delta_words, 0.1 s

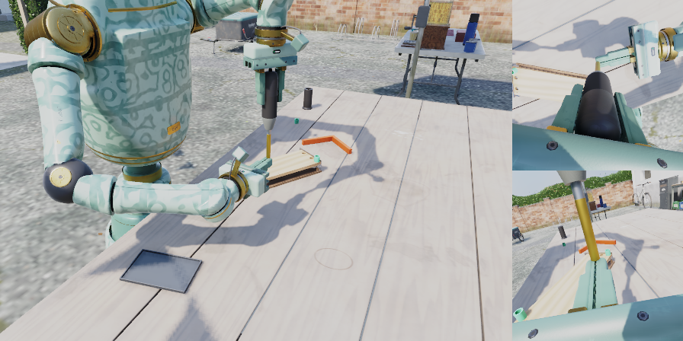R 26 426 821, 56 0 83, 83 0 -56, 1. L 31 261 829, -1 100 0, -88 -1 -48, 36. Base. Camera 577, 0 48 88, 100 0 0

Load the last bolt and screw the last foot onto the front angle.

R right 0 open 15 L right 0 tipaway 0 close 11 B500500500
